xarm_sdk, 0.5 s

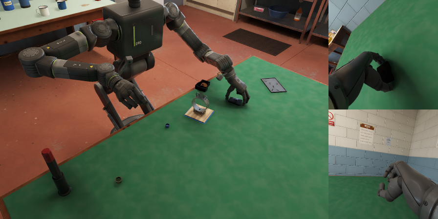R 530 -341 286, 74 31 -59, 67 -41 62, 9, tips 18 30 107, 18 65 108, 6 43 74, -10 40 66, -21 39 60. L 551 252 14, 1 1 -100, -95 -30 -1, 80, tips 15 1 125, 24 -94 126, 6 -94 125, -10 -40 66, -22 -39 59. Base. Camera 1071 -754 835, -57 52 -64, 67 74 0
right.set_servo_cartesian([529.6, -341.3, 285.9, 133.7, -30.5, 86.5])
right.set_gripper_position(82)
right.move_thumb(17.9, 29.6, 106.7)
right.move_index(17.5, 64.6, 107.7)
right.move_middle(6.3, 43.1, 73.7)
right.move_ring(-9.8, 40.2, 65.8)
right.move_little(-21.0, 38.7, 59.9)
left.set_servo_cartesian([551.2, 251.8, 14.0, -179.5, 0.3, -72.7])
left.set_gripper_position(705)
left.move_thumb(15.2, 0.9, 124.6)
left.move_index(23.6, -93.9, 125.6)
left.move_middle(6.2, -93.6, 125.1)
left.move_ring(-9.7, -40.2, 66.3)
left.move_little(-21.5, -39.4, 59.5)
base.move(0.0, 0.0, 0.0)

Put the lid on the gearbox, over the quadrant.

right.set_servo_cartesian([529.4, -341.4, 285.8, 133.6, -30.4, 86.7])
right.set_gripper_position(83)
right.move_thumb(17.8, 29.7, 106.7)
right.move_index(17.2, 64.6, 107.6)
right.move_middle(6.2, 43.1, 73.9)
right.move_little(-20.8, 38.7, 60.1)
left.set_servo_cartesian([550.7, 251.6, 13.3, -179.6, 0.3, -72.6])
left.set_gripper_position(476)
left.move_thumb(15.2, -9.1, 124.5)
left.move_index(23.5, -87.6, 125.5)
left.move_middle(6.2, -86.1, 124.9)
left.move_ring(-9.7, -40.3, 61.5)
left.move_little(-21.0, -39.4, 56.5)
base.move(-0.1, 0.0, 0.0)
